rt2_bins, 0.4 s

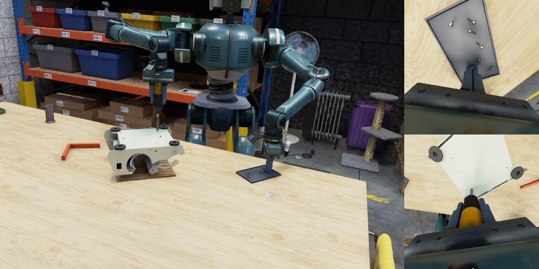R 434 -282 247, -1 -1 -100, -1 -100 1, 35. L 510 158 15, -1 0 -100, -100 3 1, 2. Base. Camera 1680 -133 579, -94 2 -35, 0 100 6

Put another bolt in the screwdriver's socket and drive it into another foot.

0 128 128 128 128 128 128 255 128 128 134 128 128 128 255 128 128 128
